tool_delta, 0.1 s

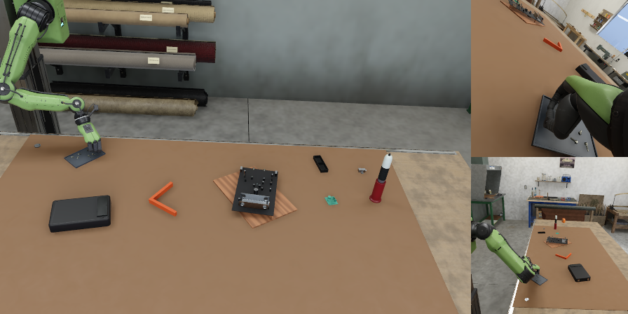R -568 1188 1578, 2 100 -4, 60 -4 -80, 0, tips 17 39 106, 19 51 108, 6 44 67, -10 41 60. Base. Camera 1953, 3 60 80, 100 -4 0

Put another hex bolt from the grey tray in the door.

R500501490499500501500t501506498i501494497m500501498r500500499 B500500500
